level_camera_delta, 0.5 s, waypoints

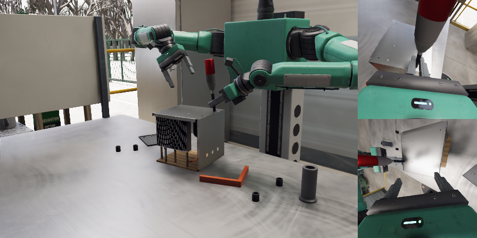R 6 140 1248, 38 81 -44, -78 54 32, 90. L 118 221 1129, -68 54 50, 55 -8 83, 10. Camera 438, -1 24 97, 100 3 0

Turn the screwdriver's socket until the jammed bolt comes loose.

R499501500500500500500 L497501498500501500490
